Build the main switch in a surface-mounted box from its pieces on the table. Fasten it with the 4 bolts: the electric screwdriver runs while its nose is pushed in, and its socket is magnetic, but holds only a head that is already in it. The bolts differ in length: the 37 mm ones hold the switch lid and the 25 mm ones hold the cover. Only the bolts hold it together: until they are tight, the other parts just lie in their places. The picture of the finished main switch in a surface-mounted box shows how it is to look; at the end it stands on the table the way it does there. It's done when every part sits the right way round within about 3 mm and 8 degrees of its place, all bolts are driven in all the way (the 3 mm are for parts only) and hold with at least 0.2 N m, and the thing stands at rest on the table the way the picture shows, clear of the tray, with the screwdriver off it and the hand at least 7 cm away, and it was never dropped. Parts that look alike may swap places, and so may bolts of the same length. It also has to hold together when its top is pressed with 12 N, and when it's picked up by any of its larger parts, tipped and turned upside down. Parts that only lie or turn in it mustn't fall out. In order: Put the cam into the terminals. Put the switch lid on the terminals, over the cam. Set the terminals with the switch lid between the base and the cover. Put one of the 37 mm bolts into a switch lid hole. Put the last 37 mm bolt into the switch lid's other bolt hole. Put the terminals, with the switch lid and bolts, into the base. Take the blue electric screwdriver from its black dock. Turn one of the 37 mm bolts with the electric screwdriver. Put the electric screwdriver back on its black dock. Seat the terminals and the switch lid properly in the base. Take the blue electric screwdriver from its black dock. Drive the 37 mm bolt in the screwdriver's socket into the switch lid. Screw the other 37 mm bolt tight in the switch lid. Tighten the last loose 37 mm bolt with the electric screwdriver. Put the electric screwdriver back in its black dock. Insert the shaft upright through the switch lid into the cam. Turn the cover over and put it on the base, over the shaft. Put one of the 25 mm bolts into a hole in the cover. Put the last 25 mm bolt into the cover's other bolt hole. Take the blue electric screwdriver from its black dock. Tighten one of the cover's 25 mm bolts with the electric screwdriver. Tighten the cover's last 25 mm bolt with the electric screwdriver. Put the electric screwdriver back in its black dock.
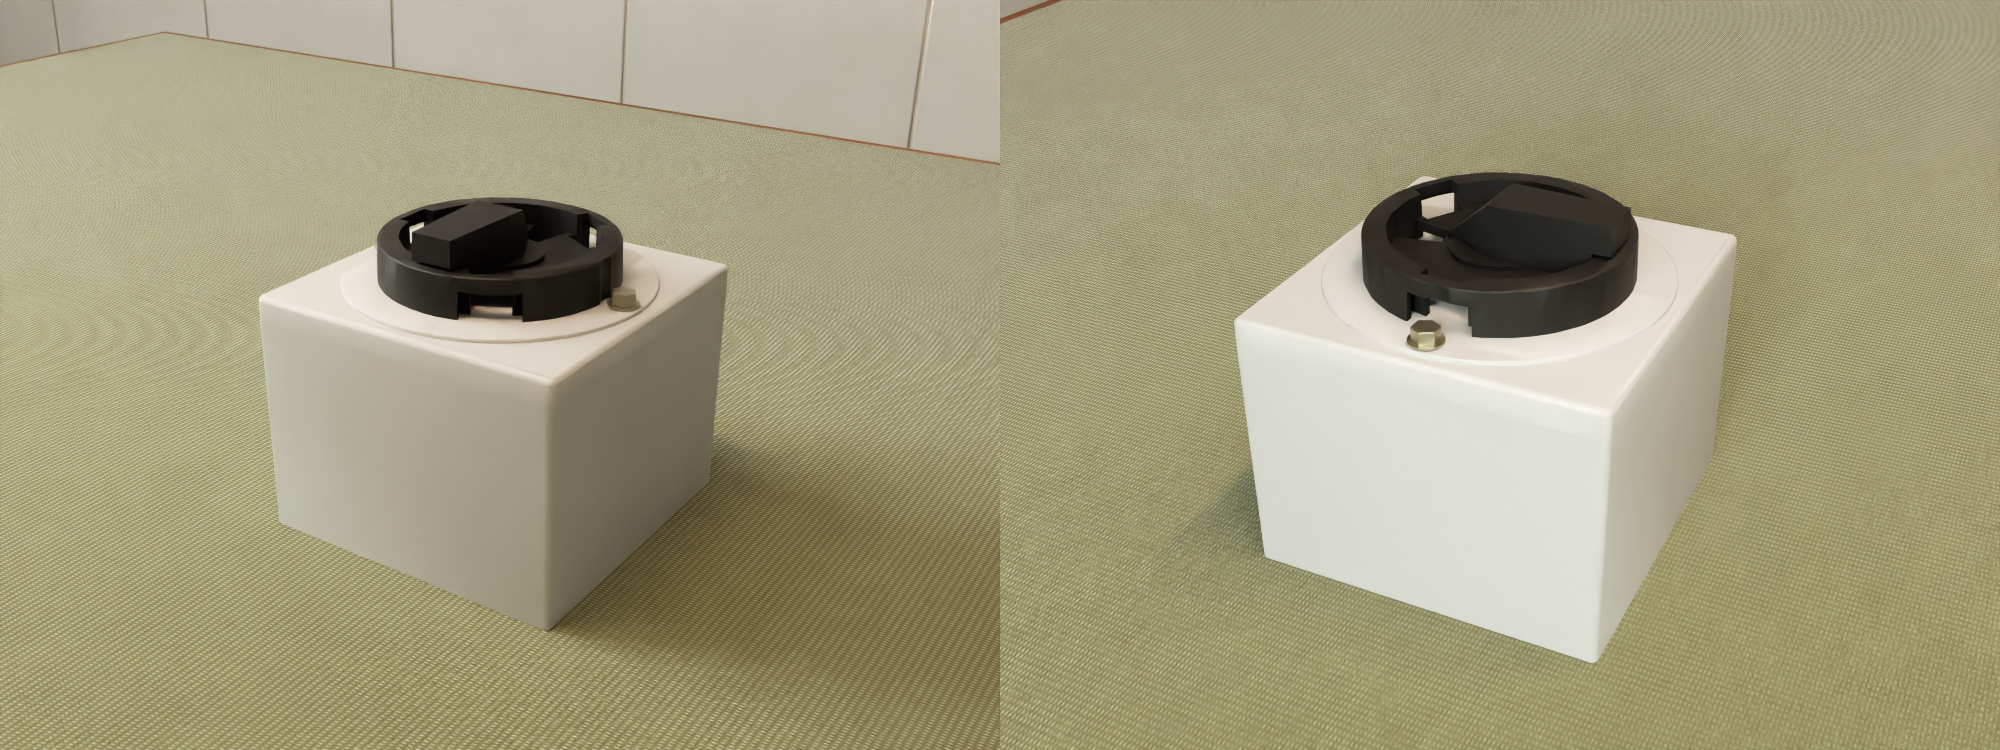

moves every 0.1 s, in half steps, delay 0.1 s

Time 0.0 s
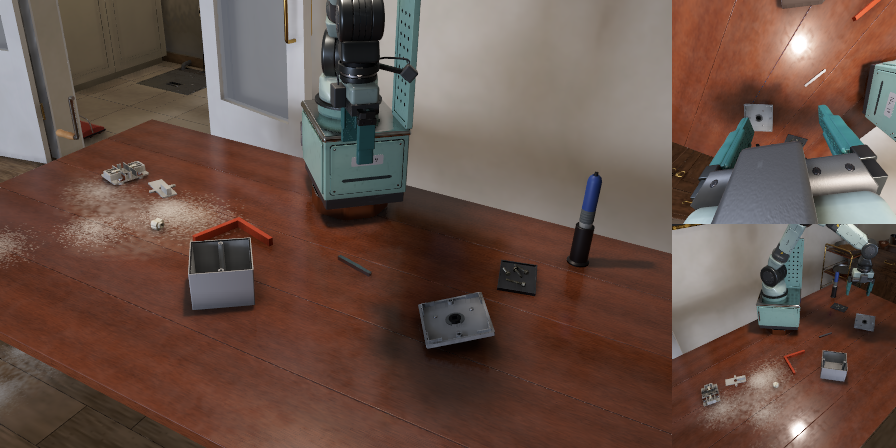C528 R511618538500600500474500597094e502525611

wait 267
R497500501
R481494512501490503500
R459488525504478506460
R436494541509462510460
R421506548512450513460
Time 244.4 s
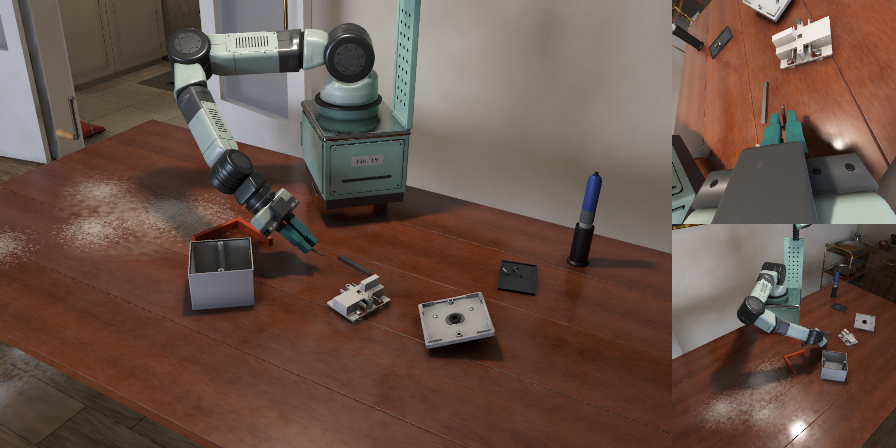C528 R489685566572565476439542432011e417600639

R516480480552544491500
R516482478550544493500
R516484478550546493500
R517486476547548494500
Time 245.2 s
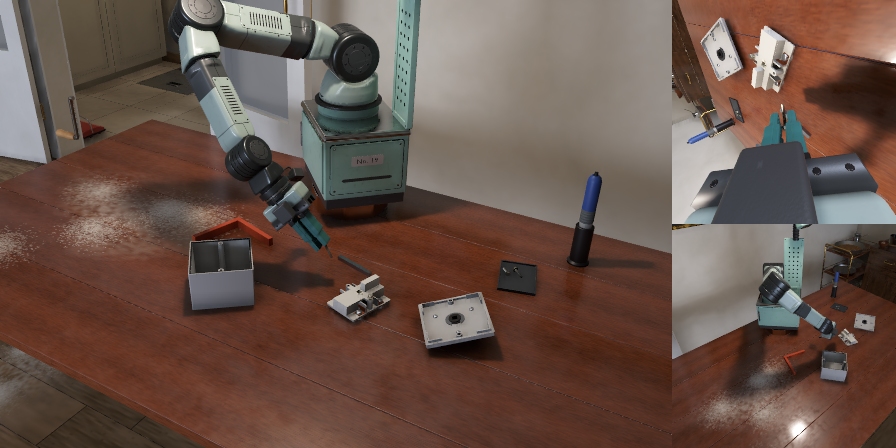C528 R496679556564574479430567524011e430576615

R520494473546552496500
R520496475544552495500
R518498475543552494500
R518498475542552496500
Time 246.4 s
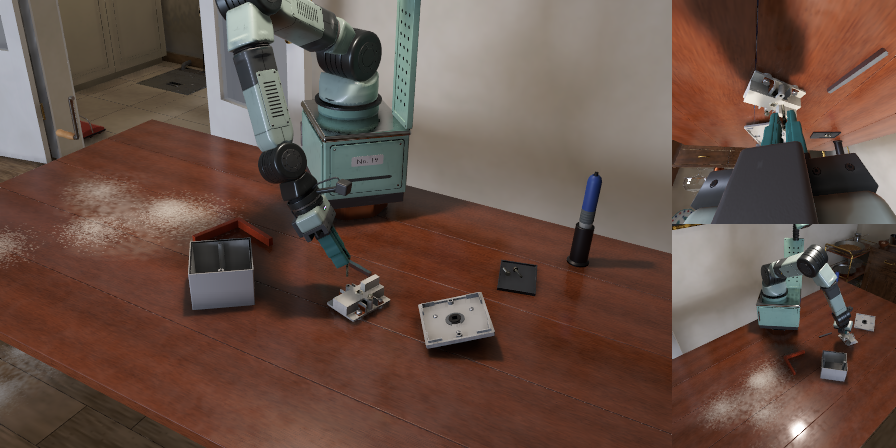C528 R507681542550585485521505598011e462561588

R503510497
R500504500502504501500
hold
hold
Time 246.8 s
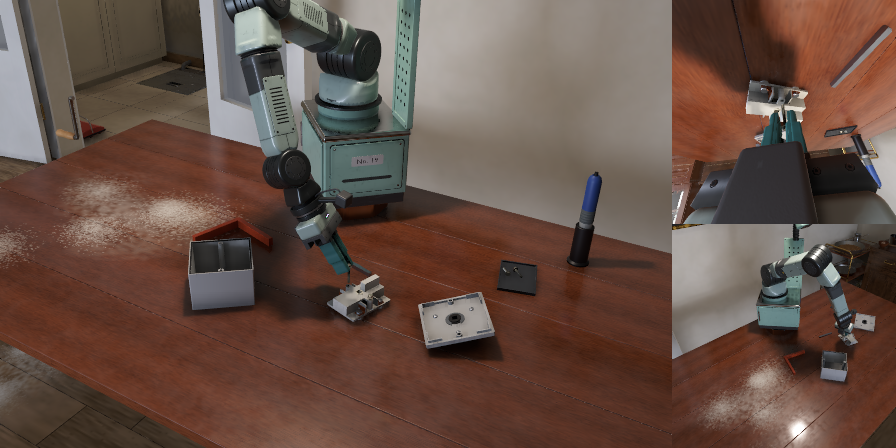C528 R507683541549586486530499595011e463562587

hold
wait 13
R501504498
R503508499
R502510501
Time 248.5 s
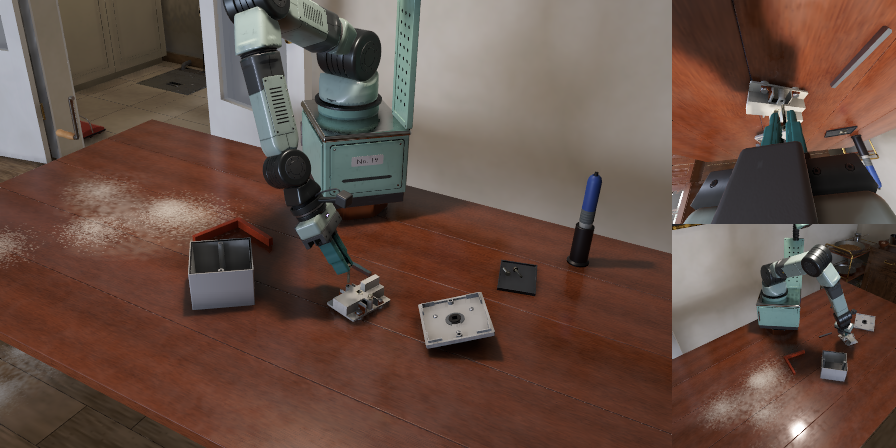C528 R507684541549586485530499595011e463562586

R500510500
R500510500
R500512500
R500500500
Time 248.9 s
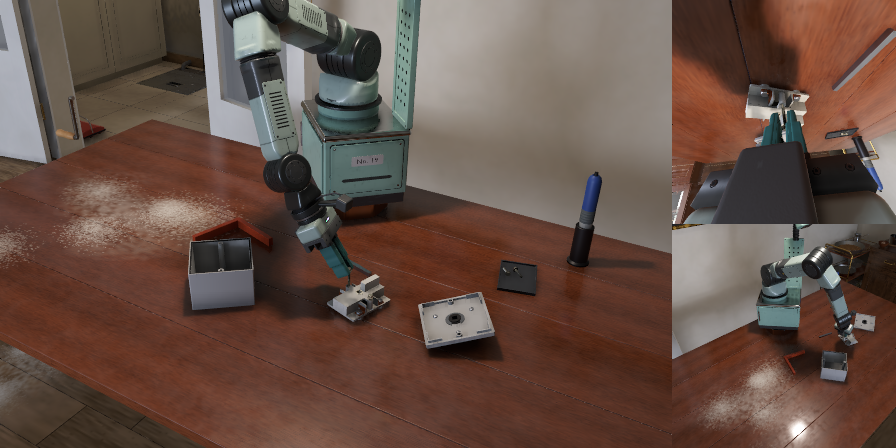C528 R507685541549586485530499596011e462564586

hold
hold
hold
hold
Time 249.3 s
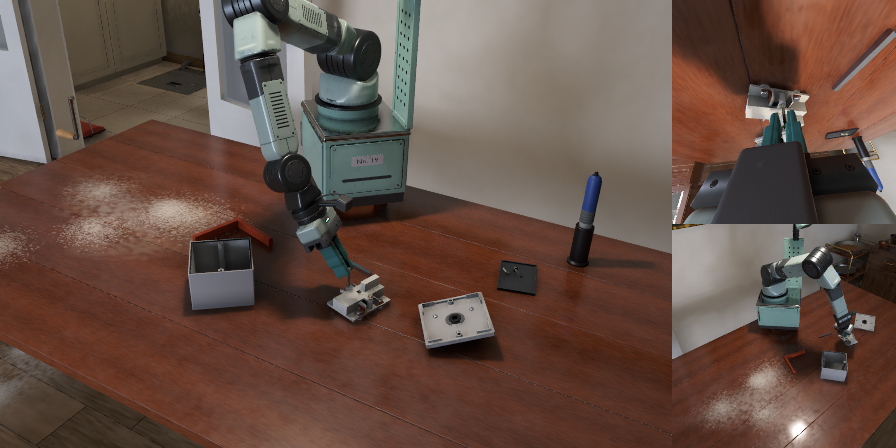C528 R507685541549586486530499595011e463564586

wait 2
R500500500501500498500
R498500499
R498502499
hold
R501502498
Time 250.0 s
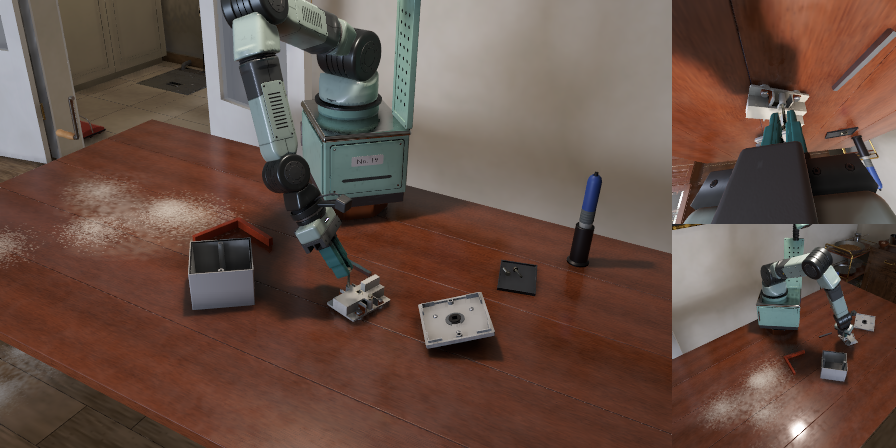C528 R507686541550586486530499596011e462564586

hold
R503502499
R502502501
R504502501
